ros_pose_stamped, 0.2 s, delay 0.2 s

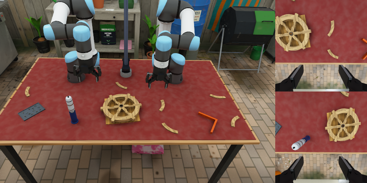R 524 -200 339, 0 -1 -100, 0 100 -1, 85. L 525 195 297, 0 0 -100, 0 100 0, 85. Camera 1388 25 1001, -76 5 -65, 3 100 4
right_pose: {position: {x: 0.5237, y: -0.1998, z: 0.3385}, orientation: {x: 0.000, y: 1.000, z: -0.005, w: 0.001}}
right_gripper: {position: 0.0852}
left_pose: {position: {x: 0.5255, y: 0.1951, z: 0.2968}, orientation: {x: 0.000, y: 1.000, z: -0.002, w: 0.002}}
left_gripper: {position: 0.0854}

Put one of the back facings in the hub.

left_pose: {position: {x: 0.5193, y: 0.1987, z: 0.2888}, orientation: {x: 0.004, y: 1.000, z: -0.002, w: 0.002}}
left_gripper: {position: 0.0454}
